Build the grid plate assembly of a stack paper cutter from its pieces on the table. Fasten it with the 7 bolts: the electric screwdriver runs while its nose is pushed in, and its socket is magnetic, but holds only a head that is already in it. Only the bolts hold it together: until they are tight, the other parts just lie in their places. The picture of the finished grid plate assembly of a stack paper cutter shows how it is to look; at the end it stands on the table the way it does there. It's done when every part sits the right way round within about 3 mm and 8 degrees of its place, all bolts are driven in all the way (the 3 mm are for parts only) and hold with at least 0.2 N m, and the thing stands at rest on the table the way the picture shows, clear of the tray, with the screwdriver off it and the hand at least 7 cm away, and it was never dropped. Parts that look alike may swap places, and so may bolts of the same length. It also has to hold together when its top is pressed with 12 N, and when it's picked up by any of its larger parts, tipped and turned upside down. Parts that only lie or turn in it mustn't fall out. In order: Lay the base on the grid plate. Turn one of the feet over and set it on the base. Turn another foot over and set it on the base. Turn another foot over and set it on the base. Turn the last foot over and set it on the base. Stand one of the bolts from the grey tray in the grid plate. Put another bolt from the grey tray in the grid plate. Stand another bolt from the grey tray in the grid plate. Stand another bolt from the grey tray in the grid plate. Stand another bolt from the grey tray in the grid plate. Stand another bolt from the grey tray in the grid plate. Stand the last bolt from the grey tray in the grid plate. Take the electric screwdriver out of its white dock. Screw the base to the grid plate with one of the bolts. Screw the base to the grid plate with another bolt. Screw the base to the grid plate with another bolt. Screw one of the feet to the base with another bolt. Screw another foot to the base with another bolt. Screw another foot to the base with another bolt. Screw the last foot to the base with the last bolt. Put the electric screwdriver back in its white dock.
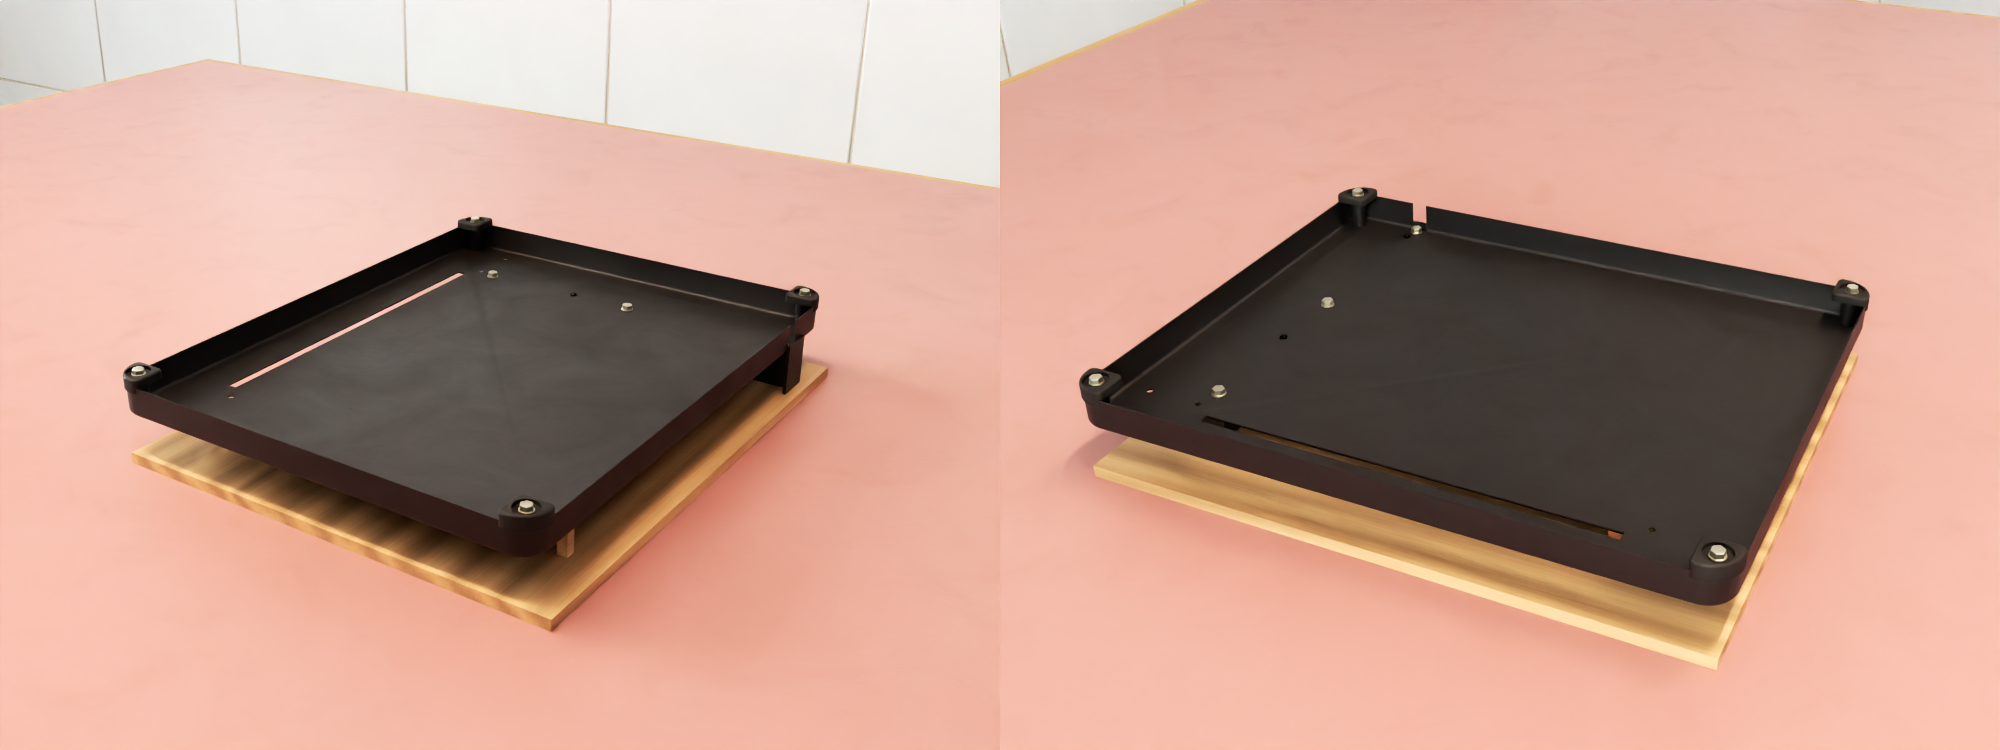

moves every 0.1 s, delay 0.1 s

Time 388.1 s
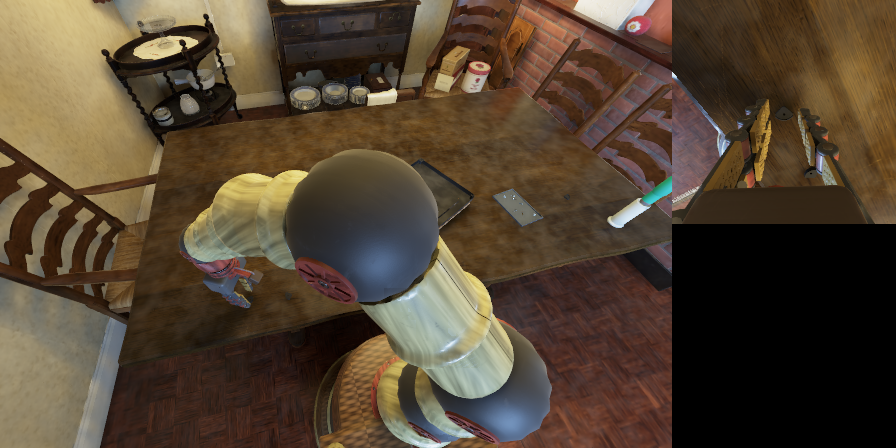C554 R439676325501600500524500597033e508537286

hold
hold
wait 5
R502501499
R502505498
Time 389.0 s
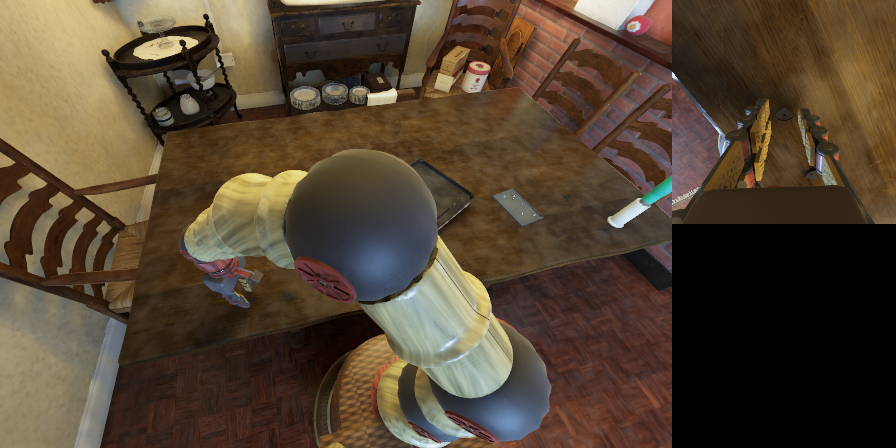C554 R439676325501600500524500597033e508537286

R503509498
R502510499
R501509499
R501507499
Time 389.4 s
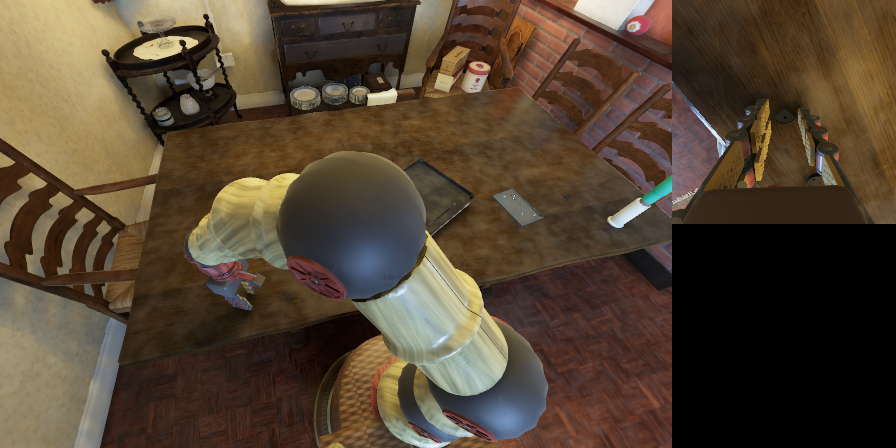C554 R439680325501600500524500597033e506538287

R501503499
R501500499
hold
hold
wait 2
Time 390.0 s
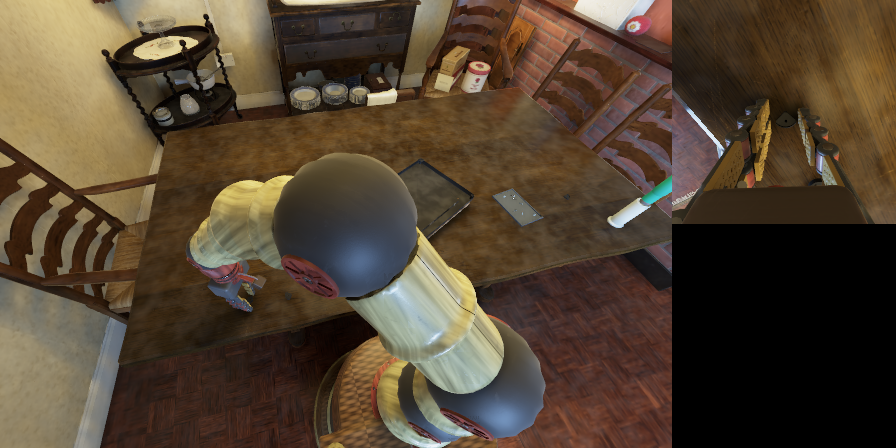C554 R439682324501600500524500597033e505539287

R501499499
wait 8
R502499499500500500490
R502499499500500500490
R502499499500500500486
hold
hold
hold
hold
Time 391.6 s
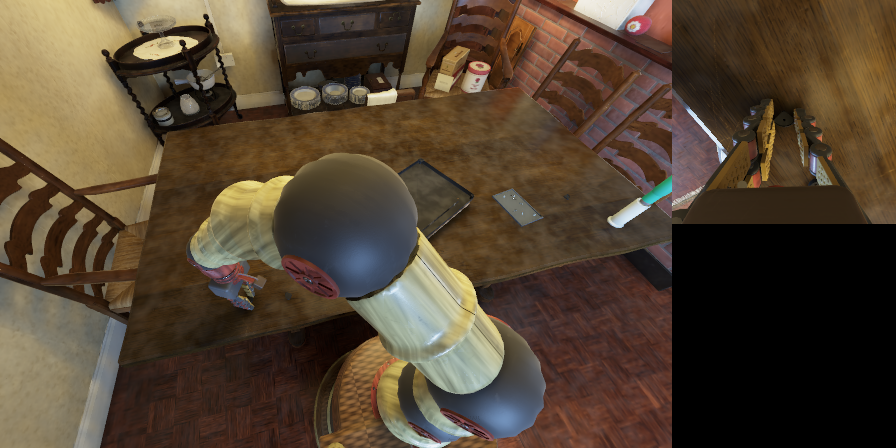C554 R439682324501600500524500597023e505539287

hold
R500499499500500500494
hold
hold
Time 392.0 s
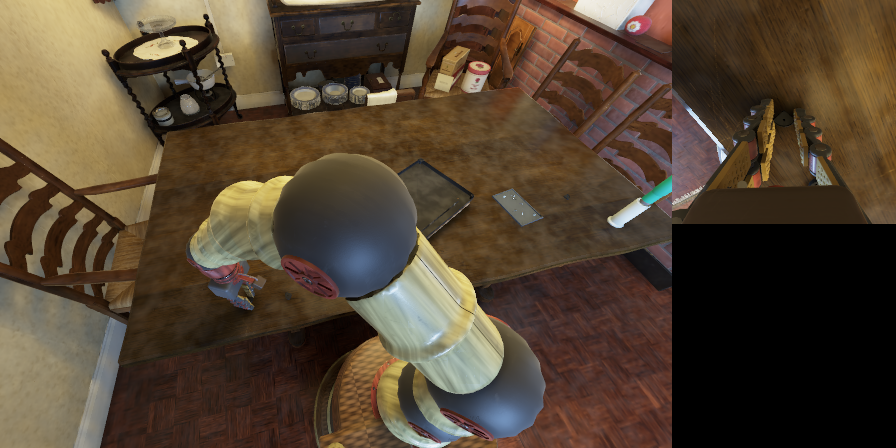C554 R439682324501600500524500597023e505539287

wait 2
R501499500
R501497500
R501492499
R502484501
R505472506501501500500
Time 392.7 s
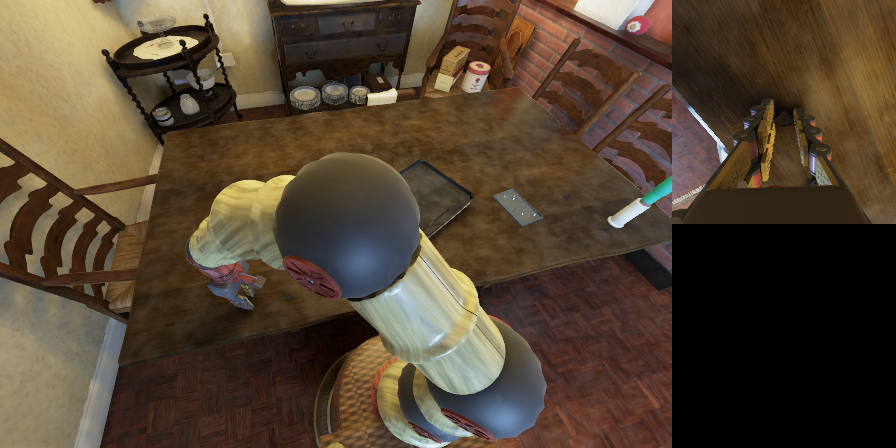C554 R439681324501600500524500597022e506539287

R510465514500503500500
R516463523500505500500
R522469530500506500500
R527477536500507500500
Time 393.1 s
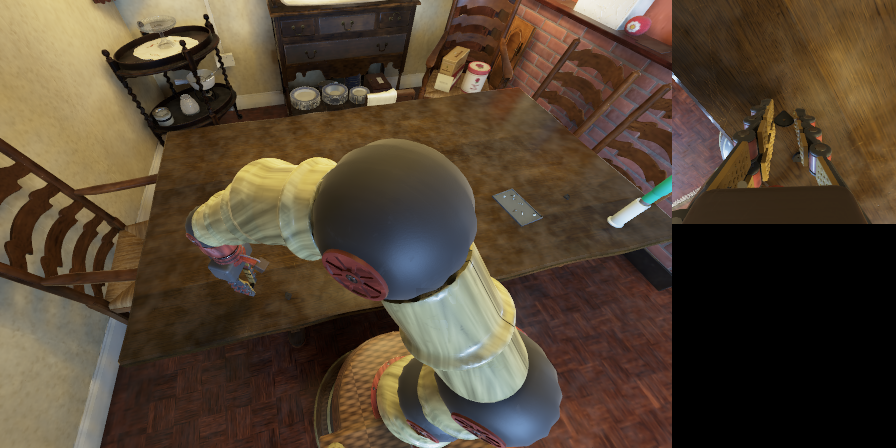C554 R444668331500600500529500596022e513535286

R531484539500508499500
R534491539501509499500
R536495537501509499500
R539498535501509499500
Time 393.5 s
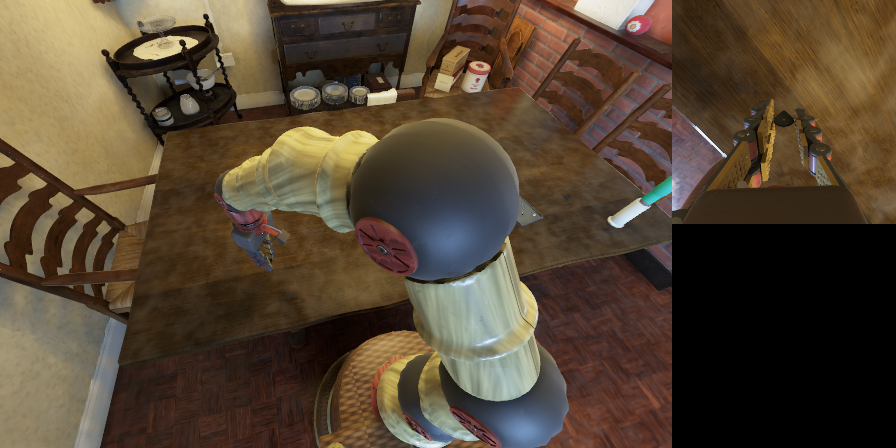C554 R456662347500600499540501592022e519533288

R541498534501509499500
R543498533501509499500
R543498532501508499500
R543499532501508499500
